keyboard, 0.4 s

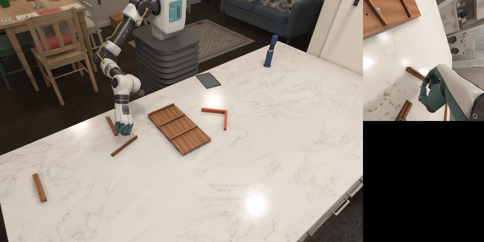R -278 792 798, -42 89 -19, 55 8 -83, 0, tips 17 39 106, 19 52 108, 7 44 71, -10 40 64, -22 39 58. Base. Camera 832, -1 67 74, 100 1 0

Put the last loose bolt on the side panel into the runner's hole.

> a6 s1 k1 e1
